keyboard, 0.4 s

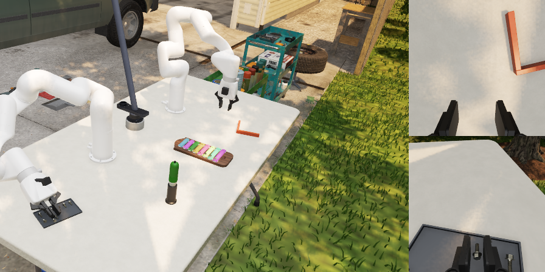R -439 979 1049, 70 50 -51, -59 0 -81, 15. L 225 860 1884, 0 100 0, 91 0 -42, 45. Camera 1010, 6 49 87, 99 -12 0

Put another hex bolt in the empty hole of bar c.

R> a1 f1 x7
